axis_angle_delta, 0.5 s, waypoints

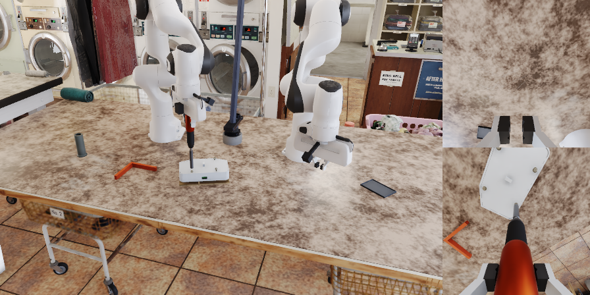R 449 -42 278, 0 0 -100, 64 77 0, 34. L 509 458 202, 0 0 -100, -43 -90 0, 12. Camera 1658 477 808, -85 -28 -44, -31 95 0

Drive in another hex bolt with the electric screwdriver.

right position: -2.7 6.6 2.2; rotation: -0.29 0.95 0.08 0.1; gripper: 0.1
left position: 0.0 0.0 0.0
